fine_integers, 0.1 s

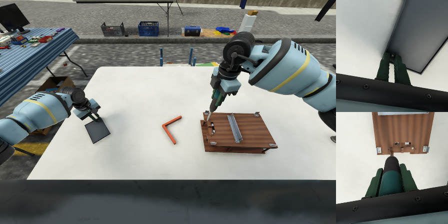R 512 -204 242, 0 -2 -100, -99 -17 0, 33. L 570 421 21, 7 -4 -100, -74 66 -8, 11. Base. Camera 158 0 606, 62 0 -78, 0 -100 0
51243,-20433,24178,23896,-20216,211,3265,57037,42129,2124,-12652,28237,-1073,1127,0,0,0

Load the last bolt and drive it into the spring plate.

51229,-20426,24296,23897,-20215,216,0,57020,42126,2037,-12638,28245,-1071,1127,0,-2,0
